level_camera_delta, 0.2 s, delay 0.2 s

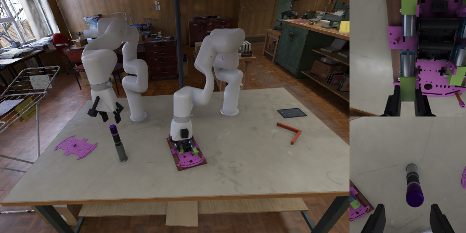R -329 446 692, 1 100 -3, -96 2 27, 60. L -17 628 670, -8 99 -13, 96 11 26, 18. Camera 724, -4 55 83, 100 8 0

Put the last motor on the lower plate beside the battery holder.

R489502508503510501500 L500500500500500500482
